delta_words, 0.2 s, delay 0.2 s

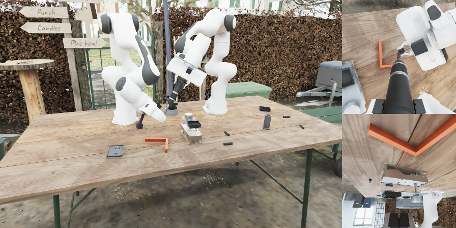R -59 405 1044, 58 73 35, -53 1 85, 2. L 46 238 1112, -47 83 -30, -88 -48 4, 33. Camera 575, 0 34 94, 100 0 0

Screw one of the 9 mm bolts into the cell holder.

R right 1 up 1 tipaway 0 close 2 L left 2 down 1 tipnear 17 cw 29 tipright 10 close 10
